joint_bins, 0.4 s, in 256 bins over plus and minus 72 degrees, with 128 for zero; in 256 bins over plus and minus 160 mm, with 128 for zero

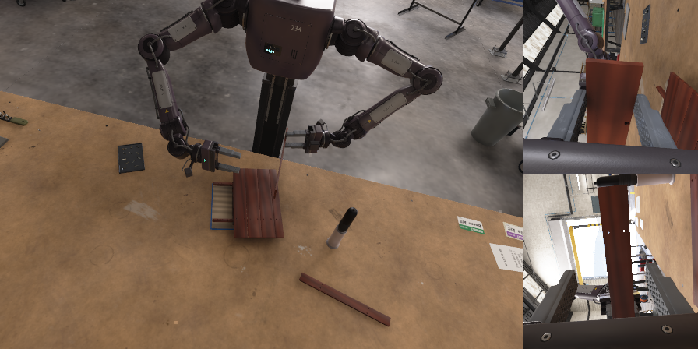R joints 56 49 -95 81 6 58 -32, 500 -55 190, 0 100 0, -1 0 -100, 68. L joints 54 78 -120 120 26 36 -49, 316 100 180, 30 -95 -5, 1 5 -100, 47. Torso joints 760. Base. Camera 1227 84 1038, -64 -4 -77, -21 97 12

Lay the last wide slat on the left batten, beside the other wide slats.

129 129 128 130 128 127 128 157 132 106 128 127 134 111 135 87 124 128 128 128
